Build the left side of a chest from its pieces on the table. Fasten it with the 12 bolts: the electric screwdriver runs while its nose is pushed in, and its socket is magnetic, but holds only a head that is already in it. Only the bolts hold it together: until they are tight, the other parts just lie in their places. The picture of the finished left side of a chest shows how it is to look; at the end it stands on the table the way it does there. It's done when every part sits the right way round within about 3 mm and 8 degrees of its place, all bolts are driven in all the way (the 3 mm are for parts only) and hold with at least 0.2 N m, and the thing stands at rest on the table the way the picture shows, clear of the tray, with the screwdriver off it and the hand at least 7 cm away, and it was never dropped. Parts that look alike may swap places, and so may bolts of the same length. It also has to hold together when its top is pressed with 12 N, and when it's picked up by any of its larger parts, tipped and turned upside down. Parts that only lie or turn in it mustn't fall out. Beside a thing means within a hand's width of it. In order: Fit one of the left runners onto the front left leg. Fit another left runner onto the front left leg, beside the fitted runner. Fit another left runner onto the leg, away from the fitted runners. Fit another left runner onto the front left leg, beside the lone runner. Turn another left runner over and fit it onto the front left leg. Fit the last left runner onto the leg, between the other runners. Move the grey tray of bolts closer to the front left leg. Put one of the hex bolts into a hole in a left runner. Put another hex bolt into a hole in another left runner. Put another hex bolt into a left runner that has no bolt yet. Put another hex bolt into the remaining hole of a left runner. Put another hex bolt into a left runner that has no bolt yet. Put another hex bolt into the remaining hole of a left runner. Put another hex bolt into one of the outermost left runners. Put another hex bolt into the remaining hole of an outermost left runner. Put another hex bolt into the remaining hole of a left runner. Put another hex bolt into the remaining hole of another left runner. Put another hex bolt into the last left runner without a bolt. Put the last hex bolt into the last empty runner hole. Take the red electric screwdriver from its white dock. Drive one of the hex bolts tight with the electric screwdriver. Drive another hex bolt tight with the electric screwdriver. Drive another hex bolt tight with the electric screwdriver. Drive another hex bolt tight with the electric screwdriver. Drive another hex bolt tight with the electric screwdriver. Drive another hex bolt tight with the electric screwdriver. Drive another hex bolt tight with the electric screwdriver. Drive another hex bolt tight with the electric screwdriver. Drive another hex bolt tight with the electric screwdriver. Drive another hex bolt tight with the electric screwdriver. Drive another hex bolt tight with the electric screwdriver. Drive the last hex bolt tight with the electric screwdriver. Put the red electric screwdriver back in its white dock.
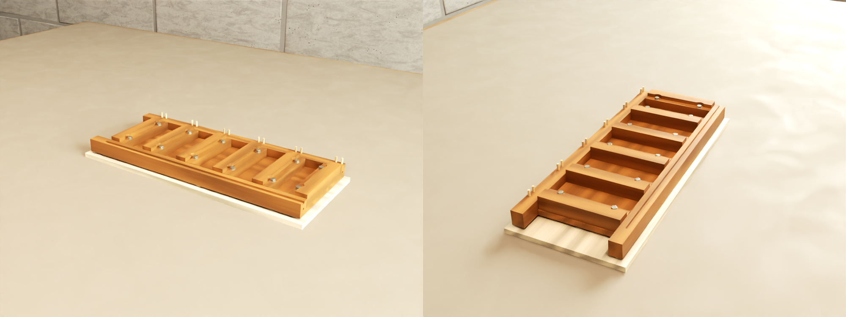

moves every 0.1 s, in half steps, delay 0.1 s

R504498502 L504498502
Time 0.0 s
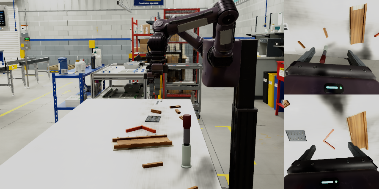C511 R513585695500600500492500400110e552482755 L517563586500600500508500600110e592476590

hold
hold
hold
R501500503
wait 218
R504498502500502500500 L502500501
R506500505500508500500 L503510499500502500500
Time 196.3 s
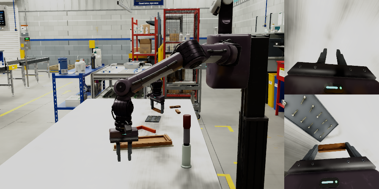C511 R526636790498598519434484574091e589526779 L481624539500600500402500482031e547518539

R511500394468512547500
R511500396466512546500
R509502395466510546500
R511504394466510543500
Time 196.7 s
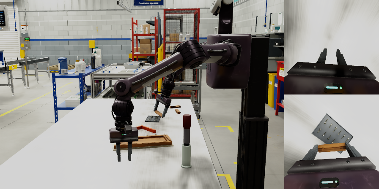C511 R527636766464593499449481584091e610524781 L481624539500600500402500482031e547518539

R516502394464510542500
R517502397464508542500
R517504401466508541500
R517510415469506536500
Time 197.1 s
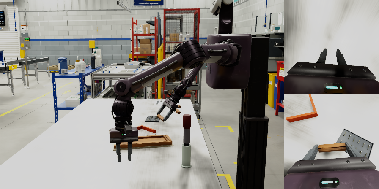C511 R529636746439577483460488591091e614524781 L481624539500600500402500482031e547518539

R515516429474504530500e442564492
R511520445481502522500
R511520463487502514500
R504514482494502508500
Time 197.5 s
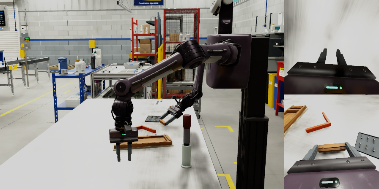C511 R531638728421555472465498594091e602536780 L481624539500600500402500482031e547518540

R503514495498500504519
R501510498
hold
R502500501
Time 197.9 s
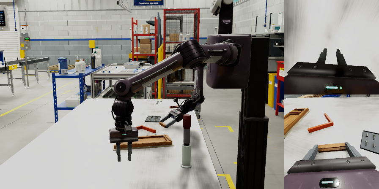C511 R532642725418549470466500594091e599541778 L481624539500600500402500482031e547518539

hold
hold
hold
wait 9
R502496501
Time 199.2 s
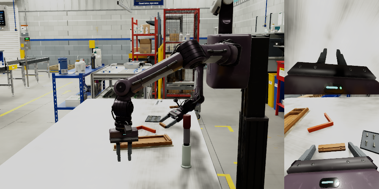C511 R532642725418550470466500594110e599541778 L481624539500600500402500482031e547518539

R502490501
R502482501
R502478501499502497500
R501476498495506491500
